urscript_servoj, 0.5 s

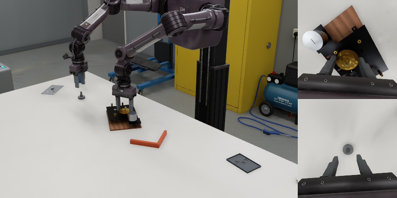R joints 95 27 -125 60 -63 19 3, 608 -263 90, 0 0 -100, -83 -56 0, 48. L joints 97 14 -128 81 -55 11 8, 521 96 55, 0 1 -100, 51 -86 -1, 59. Torso joints 734. Base. Camera 1288 1594 842, -47 -78 -40, -85 52 -1
servoj([1.6602, 0.4660, -2.1807, 1.0509, -1.0960, 0.3379, 0.0447]) # right
rq_move(144) # right
servoj([1.6845, 0.2528, -2.2287, 1.4059, -0.9649, 0.1989, 0.1440]) # left
rq_move(117) # left
set_torso([0.734])
set_base([0.000, 0.000, 0.0000])

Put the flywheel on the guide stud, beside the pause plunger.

servoj([1.6580, 0.2430, -2.2362, 1.3798, -0.9498, 0.1910, 0.1350]) # left
rq_move(141) # left
set_base([0.000, 0.000, -0.0005])
